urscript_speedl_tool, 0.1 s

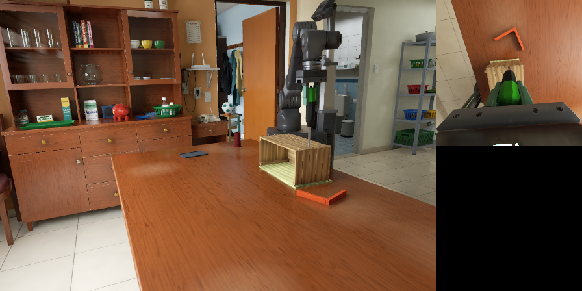R 354 105 1116, 1 100 0, -94 1 -34, 33. Base. Camera 1210, -1 23 97, 100 3 0

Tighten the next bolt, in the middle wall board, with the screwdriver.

speedl(in_tool([-0.004, -0.054, 0.001, 0.00, 0.00, 0.00]), a=5)
rq_move(255)
set_base([0.000, 0.000, 0.00])
